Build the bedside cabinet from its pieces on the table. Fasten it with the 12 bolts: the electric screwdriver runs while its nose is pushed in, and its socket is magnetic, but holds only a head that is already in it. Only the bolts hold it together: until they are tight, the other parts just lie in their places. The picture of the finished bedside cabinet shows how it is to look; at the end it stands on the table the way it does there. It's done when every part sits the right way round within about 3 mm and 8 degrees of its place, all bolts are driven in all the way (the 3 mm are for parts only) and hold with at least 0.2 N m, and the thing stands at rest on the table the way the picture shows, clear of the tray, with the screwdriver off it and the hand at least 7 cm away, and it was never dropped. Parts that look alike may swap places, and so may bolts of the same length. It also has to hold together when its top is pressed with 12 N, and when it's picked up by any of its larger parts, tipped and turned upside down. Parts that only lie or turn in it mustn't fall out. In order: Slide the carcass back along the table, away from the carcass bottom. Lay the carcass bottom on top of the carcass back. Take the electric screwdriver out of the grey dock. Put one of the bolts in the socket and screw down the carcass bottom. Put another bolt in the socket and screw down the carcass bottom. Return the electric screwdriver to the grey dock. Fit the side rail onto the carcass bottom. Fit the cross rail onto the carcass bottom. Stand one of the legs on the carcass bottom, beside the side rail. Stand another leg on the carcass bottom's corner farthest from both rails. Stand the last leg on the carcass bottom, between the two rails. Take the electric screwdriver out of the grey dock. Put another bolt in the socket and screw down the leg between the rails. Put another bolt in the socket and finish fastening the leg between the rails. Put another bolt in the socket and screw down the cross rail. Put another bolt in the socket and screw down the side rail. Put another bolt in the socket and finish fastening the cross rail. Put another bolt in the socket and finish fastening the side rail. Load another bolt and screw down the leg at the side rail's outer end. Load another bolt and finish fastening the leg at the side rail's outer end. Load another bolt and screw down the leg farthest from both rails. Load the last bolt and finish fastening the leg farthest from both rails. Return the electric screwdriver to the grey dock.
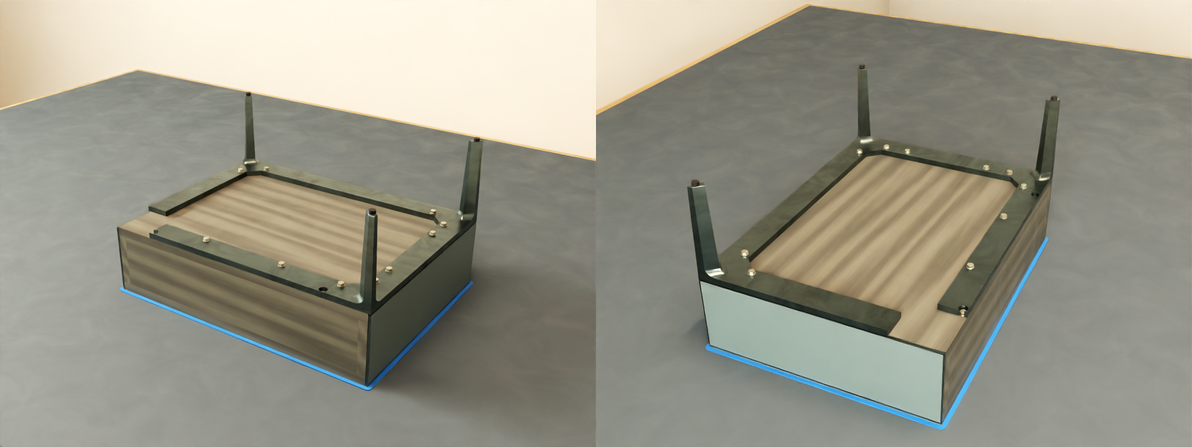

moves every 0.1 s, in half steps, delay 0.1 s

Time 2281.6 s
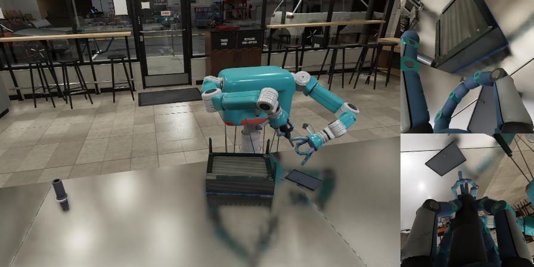C527 R588626505550579536538443573025t500481622i518500622m500519622r481500622e512600537 L612664521414550487484500599000t500505610i583500618m500495611r417500618e700642587

Ri467497477m497465473r535497474
Ri467497477m497465473r535497474
Ri467497477m497465473r535497474
Ri467497477m497465473r535497474
Ri467497477m497465473r535497474
Ri467497477m497465473r535497474
Ri467497477m497465473r535497474
Ri467497477m497465474r535497474
Ri467497477m497465474r535497474
Ri467497477m497465474r535497474
Ri467497477m497465474r535497474
Ri467497477m497465474r535497474
Ri467497477m497465474r535497474
Ri467497477m497465474r535497474
R501496503502504501500i467497477m497465474r535497474 Lm500506495
R503498504504508502500i467497477m497465474r535497474
R505502507509512505500i467497477m497465474r535497474e497496501
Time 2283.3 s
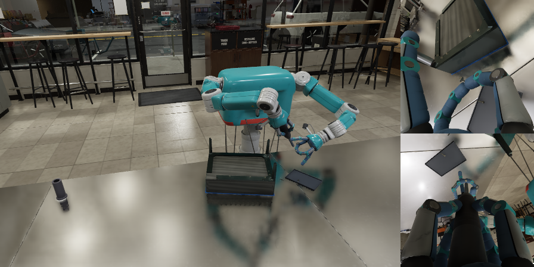C527 R588626505550579536539442572025t500481622i518500622m500519622r481500622e512600537 L612664521414550487484500599000t500505610i583500618m500495611r417500618e700642587

R510504507511518508500i467497477m497465474r535497474
R512502506511520508500i467497477m497465474r535497474
R511504508511520508500i467497477m497465474r535497474
R508504506510516507500i467497477m497465474r535497474
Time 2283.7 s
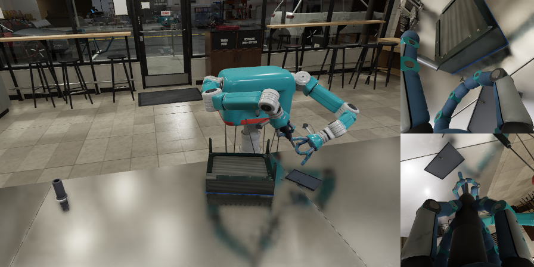C527 R590628506550579536552439560025t500481622i518500622m500519622r481500622e512600537 L612664521414550487484500599000t500505610i583500618m500495611r417500618e700642587

R503502504507510504500i467497477m497465474r535497474
Ri467497477m497465474r535497474
R499496502i467497477m497465474r535497474
Ri467497477m497465474r535497474
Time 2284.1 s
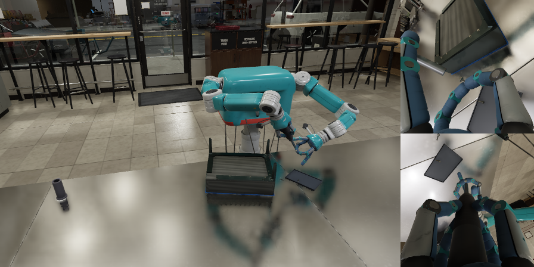C527 R591629507550578536557438554025t500481622i518500622m500519622r481500622e512600537 L612664521414550487484500599000t500505610i583500618m500495611r417500618e700642587

Ri467497477m497465474r535497474
Ri467497477m497465474r535497474
Ri467497477m497465474r535497474
Ri467497477m497465474r535497474
Ri467497477m497465474r535497474
Ri467497477m497465474r535497474
Ri467497477m497465474r535497474
Ri467497477m497465474r535497474
Ri467497477m497465474r535497474
Ri467497477m497465474r535497474
Ri467497477m497465474r535497474
Ri467497477m497465474r535497474
Ri467497477m498465474r535497474
Ri467497477m498465474r535497474
Ri467497477m498465474r535497474
Ri467497477m498465474r535497474
Ri467497477m498465474r535497474
Ri467497477m498465474r535497474
Ri467497477m498465474r535497474
Ri467497477m498465474r535497474 Lt500498500
Ri467497477m498465474r535497474
Ri467497477m498465474r535497474
Ri467497477m498465474r535497474
Ri467497477m498465474r535497474
Ri467497477m498465474r535497474 Lt500499499
Ri467497477m498465474r535497474
Ri467497477m498465474r535497474
Ri467497477m498465474r535497474
Ri467497477m498465474r535497474
Ri467497477m498465474r535497474
Ri467497477m498465474r535497474
Ri467497477m498465474r535497474
Ri467497477m498465474r535497474
Ri467497477m498465474r535497474
Ri467497477m498465474r535497474
Ri467497477m498465474r535497474
Ri467497477m498465474r535497474
Ri467497477m498465474r535497474
